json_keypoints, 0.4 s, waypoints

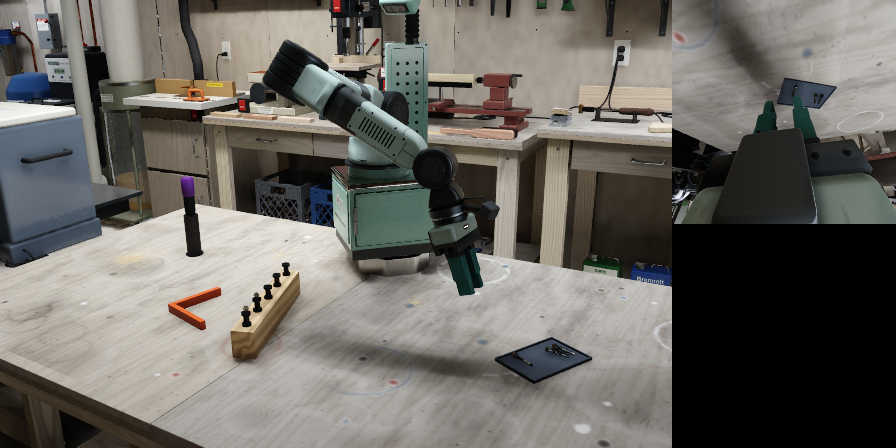R 495 5 141, 24 22 -95, -68 73 0, 27. Camera 1541 -449 627, -93 19 -31, 21 98 -3
{"arm": {"points": [466.0, -21.9, 254.1, 510.5, -12.5, 140.7, 478.8, 21.7, 140.6]}}

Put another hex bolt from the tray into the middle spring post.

{"arm": {"points": [450.9, 29.1, 194.4, 527.3, 41.2, 99.7, 506.5, 82.9, 99.7]}}
